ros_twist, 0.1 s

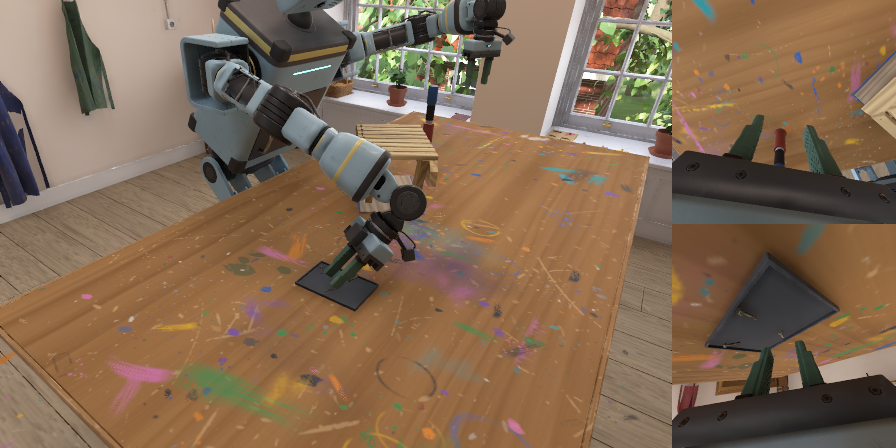R 576 -443 38, -42 -56 -71, 80 -59 0, 30. L 522 400 280, 0 -1 -100, -49 -87 0, 52. Base. Camera 974 -1011 563, -50 71 -50, 81 58 2

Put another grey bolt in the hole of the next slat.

right_twist: {linear: {x: 0.001, y: 0.001, z: -0.004}, angular: {x: 0.00, y: 0.00, z: 0.00}}
right_gripper: {position: 0.030}
left_twist: {linear: {x: 0.000, y: 0.000, z: 0.000}, angular: {x: 0.00, y: 0.00, z: 0.00}}
left_gripper: {position: 0.052}
cmd_vel: {linear: {x: 0.000, y: 0.000}, angular: {z: 0.00}}
